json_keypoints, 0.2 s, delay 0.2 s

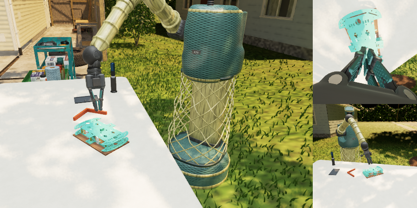R 957 -120 149, 19 25 -95, -81 58 -1, 6. Base. Camera 1633 641 599, -77 -50 -40, -56 83 3
{"arm": {"points": [934.5, -150.6, 262.8, 967.8, -127.8, 149.1, 946.5, -112.6, 148.9]}, "base": [0.0, 0.0, 0.000]}

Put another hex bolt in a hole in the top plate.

{"arm": {"points": [947.5, -84.5, 262.2, 962.3, -61.9, 144.8, 942.7, -58.3, 144.8]}}
